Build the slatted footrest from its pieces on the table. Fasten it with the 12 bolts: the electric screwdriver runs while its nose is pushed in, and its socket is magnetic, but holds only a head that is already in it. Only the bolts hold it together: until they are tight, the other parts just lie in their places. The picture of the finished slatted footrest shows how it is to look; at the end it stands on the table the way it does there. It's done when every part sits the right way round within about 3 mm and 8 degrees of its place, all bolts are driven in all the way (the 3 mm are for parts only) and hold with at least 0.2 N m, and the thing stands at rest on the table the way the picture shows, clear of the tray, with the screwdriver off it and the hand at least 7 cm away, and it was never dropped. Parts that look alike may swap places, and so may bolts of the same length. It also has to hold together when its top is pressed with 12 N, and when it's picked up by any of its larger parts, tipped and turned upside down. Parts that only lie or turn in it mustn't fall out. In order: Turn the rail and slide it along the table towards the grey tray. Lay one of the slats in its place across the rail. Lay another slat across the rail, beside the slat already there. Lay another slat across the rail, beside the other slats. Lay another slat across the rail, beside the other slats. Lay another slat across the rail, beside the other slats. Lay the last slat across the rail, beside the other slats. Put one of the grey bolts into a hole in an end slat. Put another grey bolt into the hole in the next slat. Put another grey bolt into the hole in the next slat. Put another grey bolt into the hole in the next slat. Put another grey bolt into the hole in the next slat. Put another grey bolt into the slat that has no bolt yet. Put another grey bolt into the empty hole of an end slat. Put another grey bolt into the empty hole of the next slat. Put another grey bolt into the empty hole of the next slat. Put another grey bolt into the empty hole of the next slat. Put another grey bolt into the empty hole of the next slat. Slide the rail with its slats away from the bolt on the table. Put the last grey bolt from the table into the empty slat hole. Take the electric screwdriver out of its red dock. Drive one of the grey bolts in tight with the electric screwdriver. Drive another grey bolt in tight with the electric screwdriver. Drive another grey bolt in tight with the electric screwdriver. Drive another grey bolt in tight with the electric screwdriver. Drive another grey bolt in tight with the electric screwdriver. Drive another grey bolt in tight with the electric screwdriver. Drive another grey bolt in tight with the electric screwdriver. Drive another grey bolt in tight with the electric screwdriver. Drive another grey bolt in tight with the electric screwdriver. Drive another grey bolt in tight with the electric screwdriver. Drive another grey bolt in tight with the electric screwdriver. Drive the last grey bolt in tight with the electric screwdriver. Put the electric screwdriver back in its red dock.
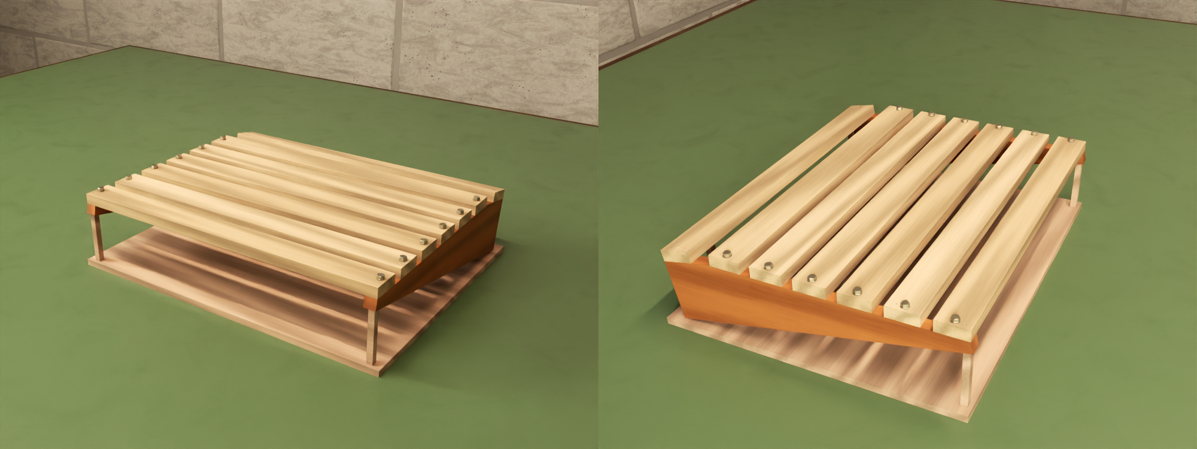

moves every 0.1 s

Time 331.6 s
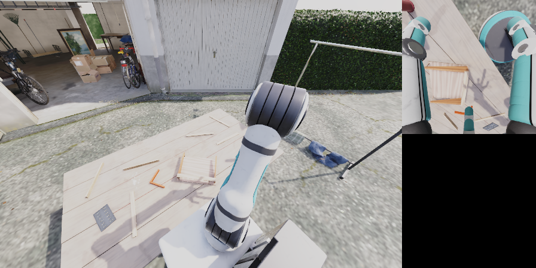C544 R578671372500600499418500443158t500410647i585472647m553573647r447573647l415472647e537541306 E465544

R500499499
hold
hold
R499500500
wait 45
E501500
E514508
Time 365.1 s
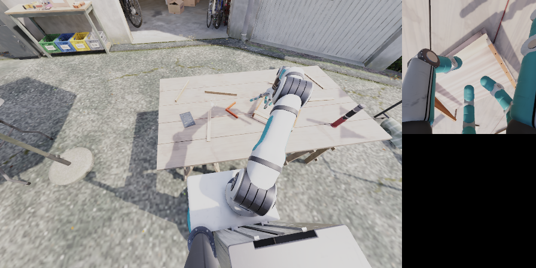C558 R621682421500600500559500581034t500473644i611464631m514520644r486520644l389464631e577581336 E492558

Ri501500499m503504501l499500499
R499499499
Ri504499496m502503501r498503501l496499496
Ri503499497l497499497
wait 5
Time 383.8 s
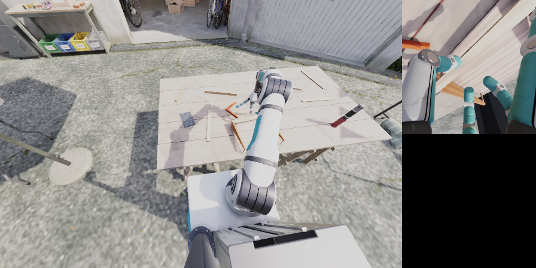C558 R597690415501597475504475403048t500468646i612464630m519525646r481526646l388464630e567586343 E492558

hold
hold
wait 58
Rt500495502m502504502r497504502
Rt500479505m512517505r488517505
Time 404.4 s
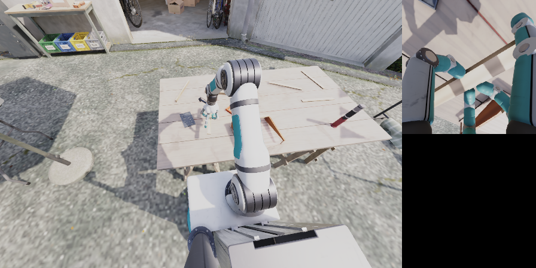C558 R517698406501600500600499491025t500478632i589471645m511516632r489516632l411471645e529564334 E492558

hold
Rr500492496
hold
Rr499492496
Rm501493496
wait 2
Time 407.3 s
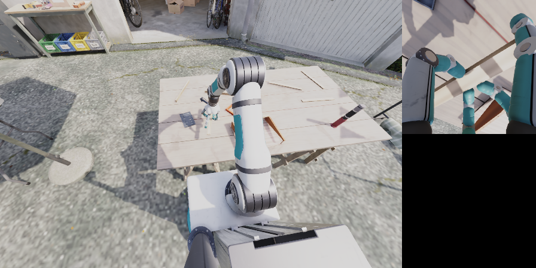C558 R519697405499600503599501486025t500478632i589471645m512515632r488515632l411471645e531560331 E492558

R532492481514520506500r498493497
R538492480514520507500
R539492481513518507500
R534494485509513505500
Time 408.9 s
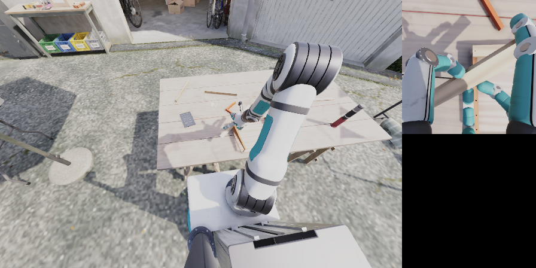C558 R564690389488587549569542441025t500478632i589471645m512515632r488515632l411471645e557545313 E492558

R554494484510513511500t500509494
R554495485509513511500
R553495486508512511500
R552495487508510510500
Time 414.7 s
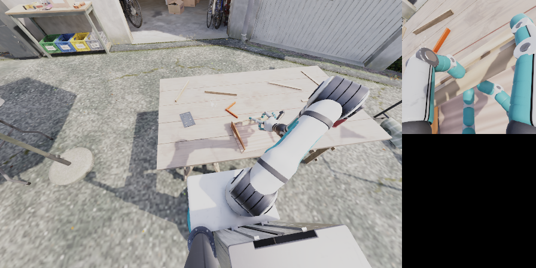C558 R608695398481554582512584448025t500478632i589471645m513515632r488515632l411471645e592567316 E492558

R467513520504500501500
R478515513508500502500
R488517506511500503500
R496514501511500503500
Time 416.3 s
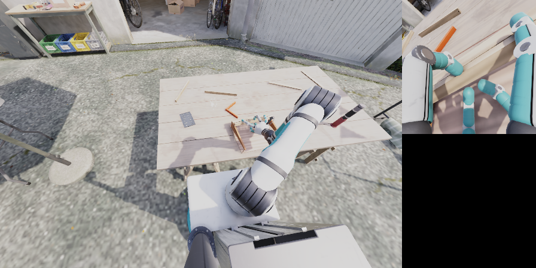C558 R601707401480543588509590458032t500472633i589469645m514517632r487517632l411470645e595583325 E492558

R501500492491500498500t500499499i507499497m502504500r497504500l493499497
R500496495490500498500t500496499i517497490m503506500r496506500l486498493
R498494499490500498500t500496501i514498492l485498491
R497496504490500498500t500496501i518496486m502504501r498504501l482496487
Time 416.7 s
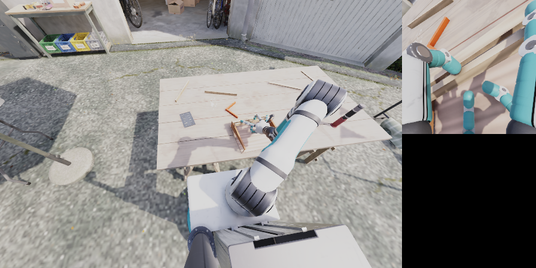C558 R601707400481556581511583446045t500468632i605466636m517523632r482524632l396467637e591576324 E492558

R498499506491500497500t500500501i510497492l490496491
R499502505492500497500i505498495l494497494
R500504500493500498500
R501502495495500499500t500501500
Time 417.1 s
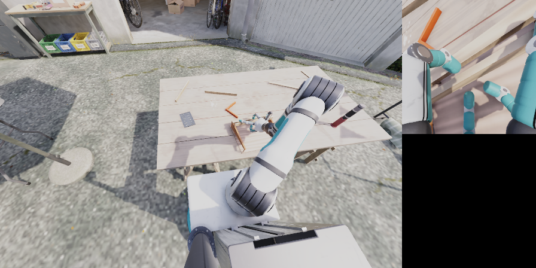C558 R601708401483565574514576437046t500469633i612464630m518525633r482525633l388464629e588573324 E492558

R502499492495500499500
R502499490494500499500
R502498490493500498500
R502498489493500498500
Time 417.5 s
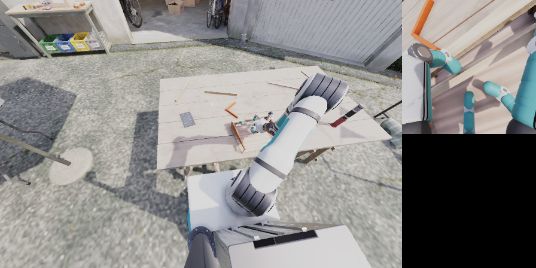C558 R602708397485572568515570430046t500469633i612464629m518525633r482525633l388463629e587570323 E492558

R502497490493500498500
R502498490493500499500i501500500
R501498491493500499500
R501498492493500498500
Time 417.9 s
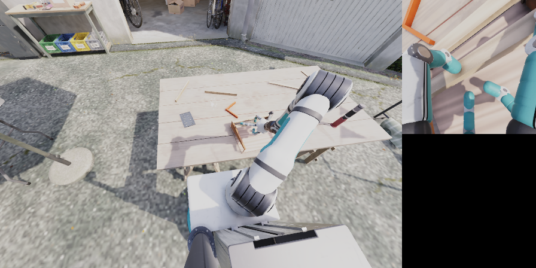C558 R603708393486578561517562424046t500469633i613464629m518525633r482525633l388463629e585567321 E492558

R500496492493500498500
R500495493493500498500
R500491494492500498500
R500486494490500498500
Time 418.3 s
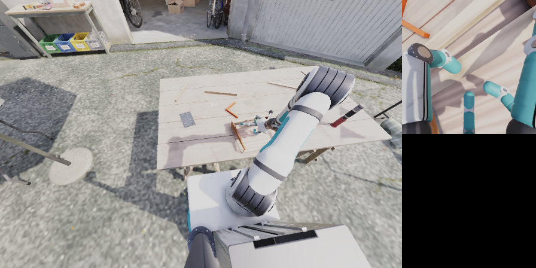C558 R603706390488585551518553417046t500469633i613464629m518525633r482525633l388463629e582563320 E492558

R500484496491500498500
R502485499495500498500
R504486503496500499500
R507484509494500499500
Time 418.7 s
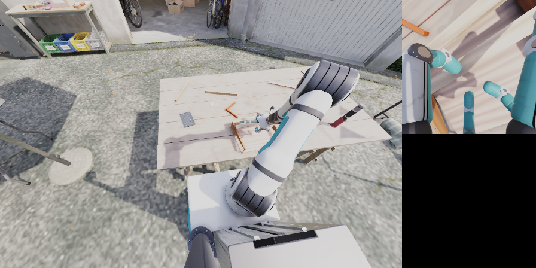C558 R604700391490590543519544413046t500469633i613464629m518525633r482525633l388463629e579558318 E492558

R510483512492500499500
R513484514491500498500
R516485517490500497500
R517486520489500497500
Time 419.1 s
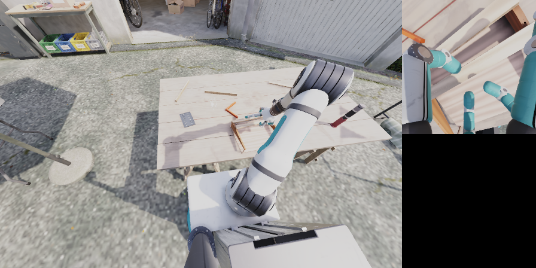C558 R610694397493595530521531407046t500469633i613464629m518525633r482525633l388463629e577559320 E492558

R518487521488500497500
R521485524486500497500
R523483527484500496500
R522483526484500496500
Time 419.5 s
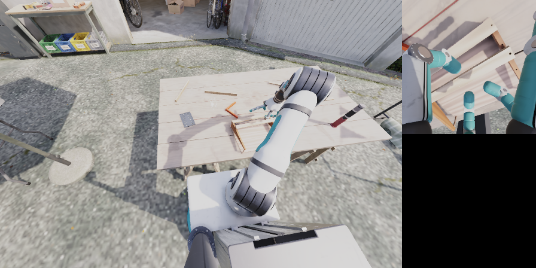C558 R620687407497600509522510403046t500469633i613464629m518525633r482525633l388463629e578567327 E492558

R517486520488500496500
R510490512493500497500
R504494504497500499500
hold
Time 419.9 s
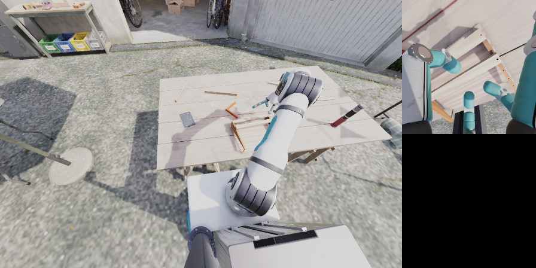C558 R624684411500600499522499402046t500469633i613464629m518525633r482525633l388463629e579576332 E492558

hold
hold
R499499500
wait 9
Rm499499500r501499500
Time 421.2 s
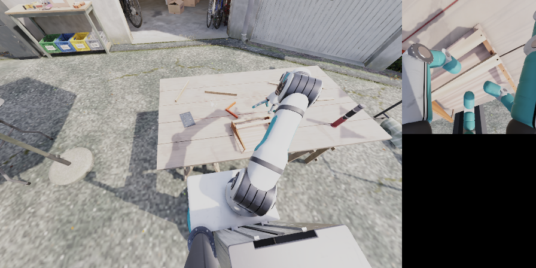C558 R624684412500600500522500402046t500469633i613464629m518525633r482525633l388463629e579576332 E492558

R501503496t500499501m500499500r500499500
R503509492499500501500t500501500i498500501m498498499r502498499l500500501
R505518486499500503500t500504498i495501504m497496498r503496498l503501503
R506526482499500505500t500505496i494502505m497496497r503496497l506502505
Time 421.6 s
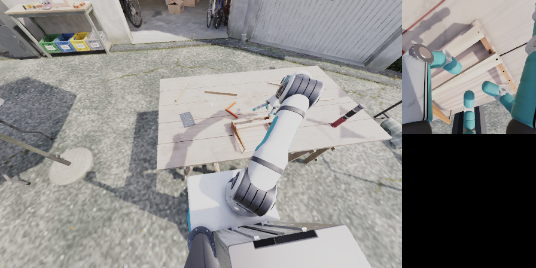C558 R626690408497600498522499402040t500471632i610464632m516522632r484522632l389464630e581578332 E492558

R507530480499500505500t500504497i494502505r502496498l506502505
R507530480499501505500t500499501i504499497m502502501r498502501l497499498
R505526485499500504500r498503502
R503520491500500502500
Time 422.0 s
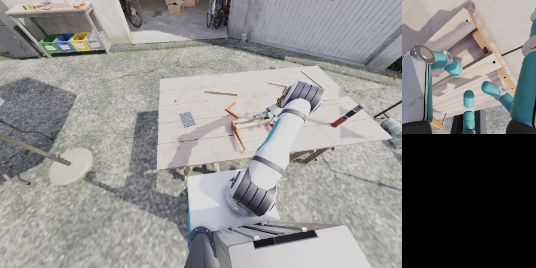C558 R628702401490599497522499402041t500472632i612464630m517523632r483523632l388464630e586584332 E492558

R501513496t500499501m501501501
R500507497
R499502499
hold
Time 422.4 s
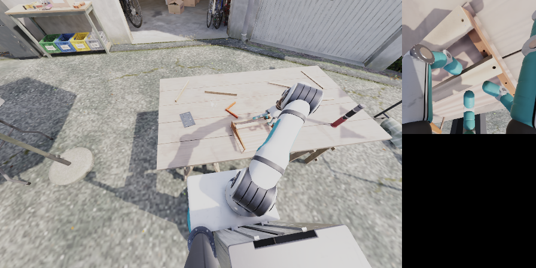C558 R628706400490599497522499402042t500471632i613464629m517523632r483523632l387463629e587586332 E492558

hold
R500499499
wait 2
R499500499
R499501499t500501500
R499502499t500505500m498497500r502497500
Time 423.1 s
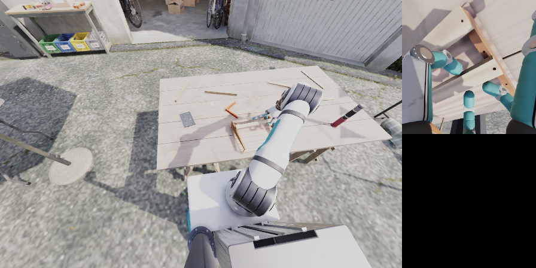C558 R628706400490599497522499402042t500471632i613464629m517523632r483523632l387463629e587586332 E492558

Rt500508500m496494500r504494500
R499499499t500510500m494492500r506492500
Rt500511500m493491500r507491500
Rt500500499m499500500r500499500
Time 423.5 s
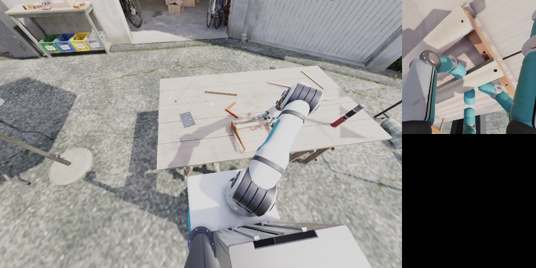C558 R628706401490599497522500402026t500480634i613464629m512518634r488518634l387463629e587586333 E492558

Rt500500497i499500501m500499497r500499497l502501502
Rt500502495i495501504m500497496r500497496l505502504
Rt500504496i493502506r501497497l506502505
Rt500505497i494502505m499496498r501496498l506502505
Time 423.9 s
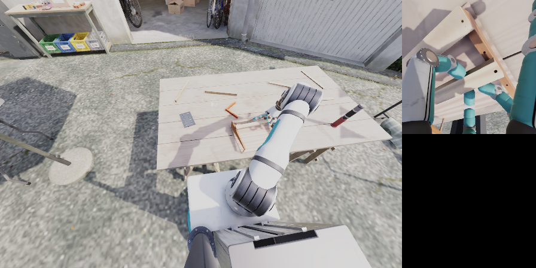C558 R628707400490599497522499402027t500479631i609465633m513518632r488518632l392465633e587586332 E492558

Rt500505498i494502505l506502505
Ri494502505l506502505
Rt500504498i494502505l506502504
R499498499503500501500i494502504r501495498l506502504
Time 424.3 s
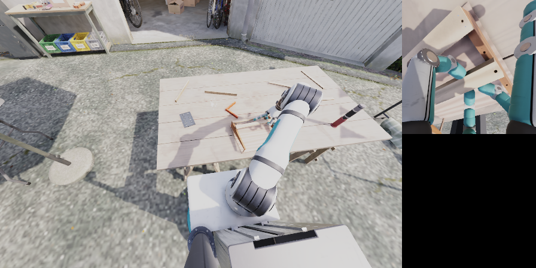C558 R628707401490599498522500402027t500479632i602467639m512517632r488518632l399467639e587586332 E492558

R499498498506500502500i497501502l507502504
R499497499508499502500l507502504
R499497502508498502500t500505498i498501501l506502503
R498498505505498501500l505502503
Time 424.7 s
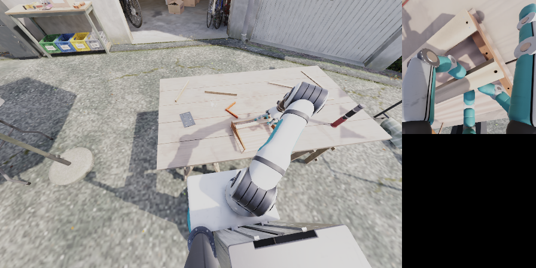C558 R628706402487599508523511403026t500479632i598468641m512517632r488517632l407470643e588583330 E492558

R497499507i497501502l504501502
R497499507t500505497i497501502m500496499l504501502
R498499506i497501502
R497499503500501500500i499500501
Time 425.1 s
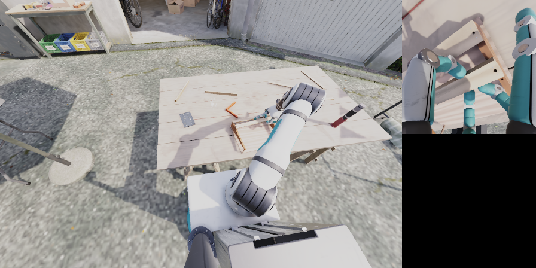C558 R627706404487599508524511404026t500479632i595469643m513517632r488517632l411471645e587585331 E492558

R496499500499501500500r500495498
R498499499498501499500i501500499
R501499500498501499500i504499497
R500499500
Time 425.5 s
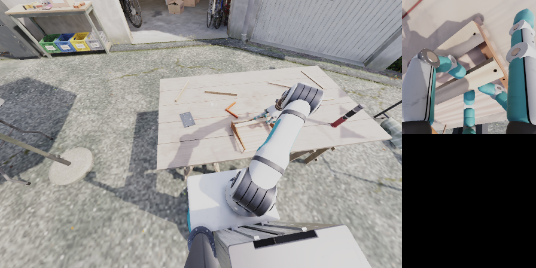C558 R627707405488599506522508403026t500479632i594470644m513517632r488517632l411471645e587586332 E492558

R499498499
R498498499
hold
Rm500496498
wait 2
Rr499495498
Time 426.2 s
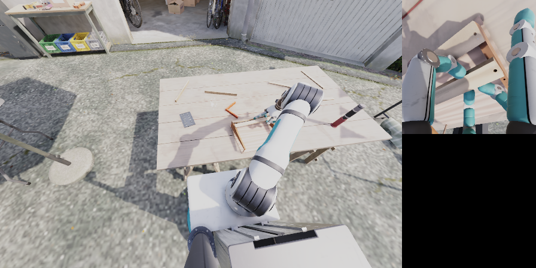C558 R627706405488599506522508403026t500479632i595469644m513517632r488517632l411471645e587585332 E492558

Rm501496499
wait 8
Rt500505496
hold
Rt500506496
R500498499r499495498
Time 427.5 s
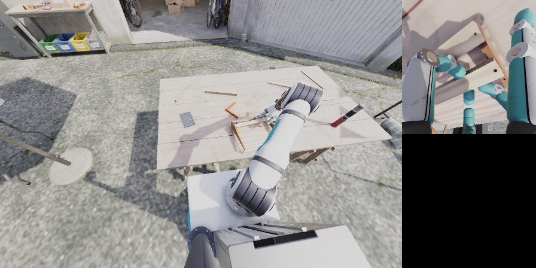C558 R627706405488599506522508403026t500479632i595469644m513517632r488517632l411471645e587585332 E492558

R501498499500501500500
R499498498
R497499498t500505497
R499499499
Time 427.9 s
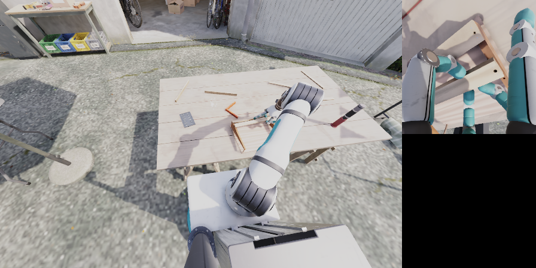C558 R626706405488599506522508403026t500479632i595469643m513517632r488517632l411471645e587585332 E492558

Rm501496499
R499498499
R498498499
R500498499r499495498
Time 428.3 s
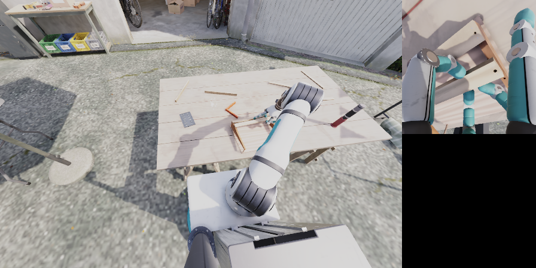C558 R626706405488599506522508403026t500479632i595469643m513517632r487517632l411471645e587585332 E492558

R501499499
R499499499
R498499498500501500500
R499498499
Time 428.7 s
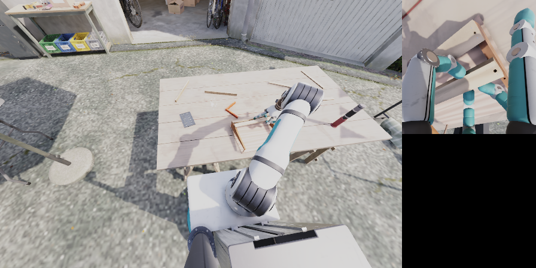C558 R626706405488599506521508403026t500479632i595469643m513517632r487517632l411471645e587585332 E492558

R501498499
R500499499
R498499499m502496499
R499499499
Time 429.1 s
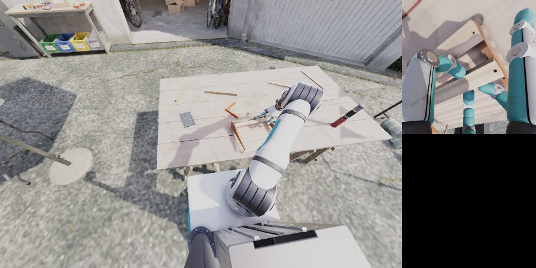C558 R626706405488599506521508403026t500479632i595469643m513517632r487517632l411471645e587585332 E492558

R501498500
R500498499
R498498499
R499498499500501500500
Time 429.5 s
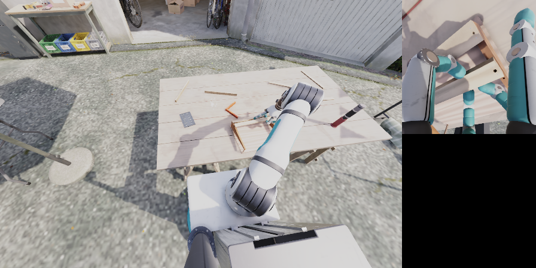C558 R627706405488599506521508403026t500479632i595469643m513517632r487517632l411471645e587585332 E492558

hold
hold
R499499499
hold
hold
hold
Rt500506496
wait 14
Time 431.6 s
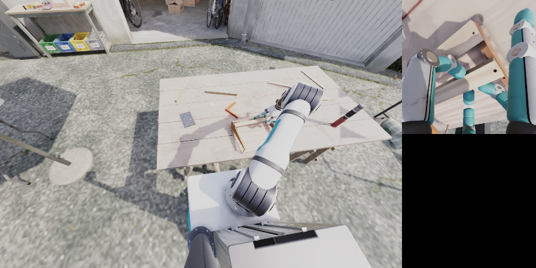C558 R627706405488599506520508402026t500479632i595469643m513517632r487517632l411471645e587585332 E492558

R500499499500499500500
hold
R499499499
R498499499
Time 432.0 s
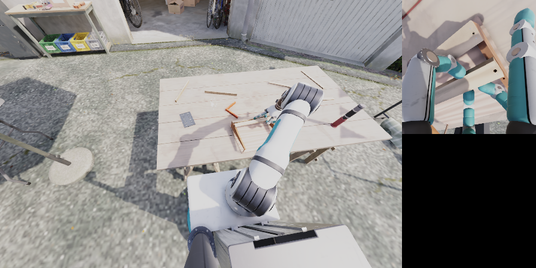C558 R627706405488599506521508403027t500479632i595469643m513517632r487517632l411471645e587586332 E492558

R499499499
R501499500m501497499
R500498499
R498498498500499500500
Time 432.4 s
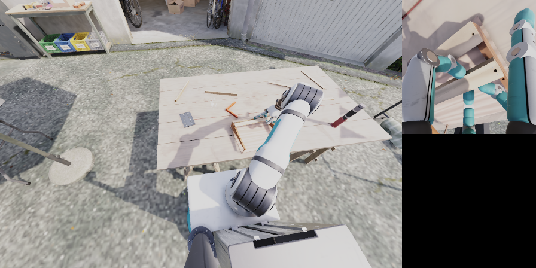C558 R627706405488599506521508403027t500479632i595469643m513517632r487517632l411471645e587586332 E492558

R499498499
hold
R499499499
R498499499
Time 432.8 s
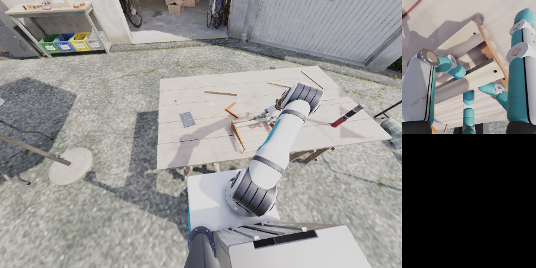C558 R627706405488599505522508403027t500479632i595469643m513517632r487517632l411471645e587586332 E492558

R499498499
R501498499
R499498499r499495497
R498498499
R499498499
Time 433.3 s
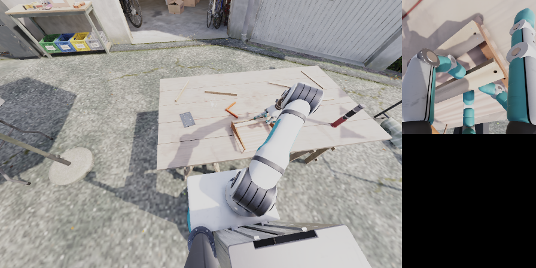C558 R627706405488599505522508403027t500479632i595469643m513517632r487517632l411471645e587585332 E492558

R501499499500499500500m501497500
R499499498
R498499498
R499498499m501496499
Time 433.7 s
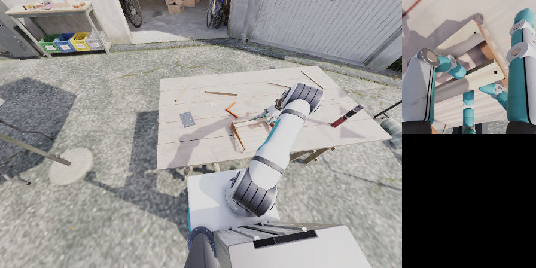C558 R627706405488599505523508403027t500479632i595469643m514517632r487517632l411471645e587585332 E492558

R500499499
hold
R499499499
hold
hold
R499498499
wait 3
Rt500505497
Rm500496498
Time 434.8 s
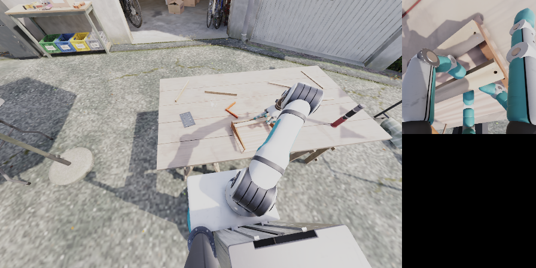C558 R627706405488599505523508403027t500479632i595469643m514517633r487517632l411471645e587585332 E492558

hold
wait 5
Rr500496498
hold
R499499499499500500500
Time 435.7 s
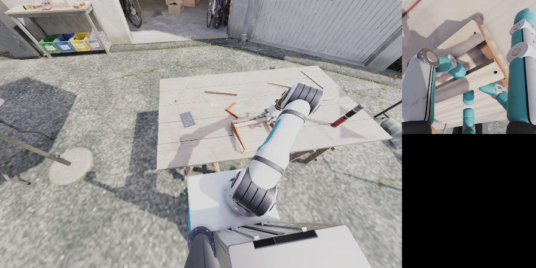C558 R627706405488599505523508403027t500479632i595469643m514517632r487517632l411471645e587585332 E492558

R499501500497501499500
R498502500497501499500
R498502500497501499500i504498497
R499501499t500502498i502499499m500498499r500498499
